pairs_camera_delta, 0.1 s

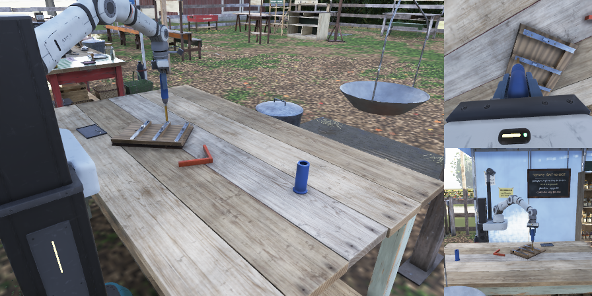R -264 -286 1415, 3 90 44, 29 42 -86, 32. Base. Camera 578, 0 -90 -44

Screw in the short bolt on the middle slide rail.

position x=+0 y=+3 z=+1 grip=-32 | base forward=+0 left=+0 turn_left=+0.0
